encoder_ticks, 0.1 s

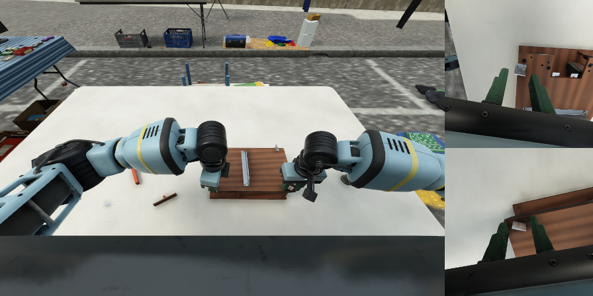R joints 87 54 -88 121 -110 83 68, 387 -235 102, 1 -1 -100, 0 100 -1, 34. L joints 85 18 -81 108 68 -98 -14, 386 25 132, -1 1 -100, 98 -18 -1, 34. Torso joints 462. Base. Camera 154 0 612, 62 0 -78, 0 -100 0
3040,2666,1046,3428,797,2994,2827,34,3012,2254,1129,3279,2826,928,1893,34,462,0,0,2048

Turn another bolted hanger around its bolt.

3040,2665,1046,3428,797,2995,2827,34,3002,2253,1124,3274,2808,941,1901,34,462,0,0,2048
